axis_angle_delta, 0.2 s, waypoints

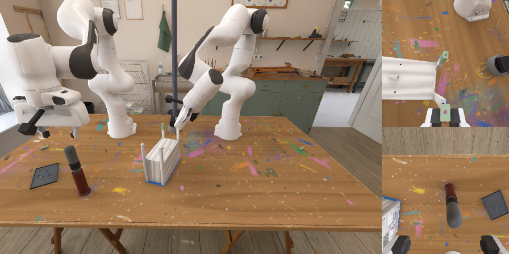R 607 -316 303, 0 0 -100, 0 -100 0, 80. L 341 52 240, -33 -52 -78, -94 22 25, 9. Camera 1107 108 591, -89 0 -45, -1 100 1

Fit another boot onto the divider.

right position: 0.0 0.0 0.0
left position: 0.0 -0.7 -0.7; rotation: -0.71 -0.01 0.70 0.4; gripper: 0.0
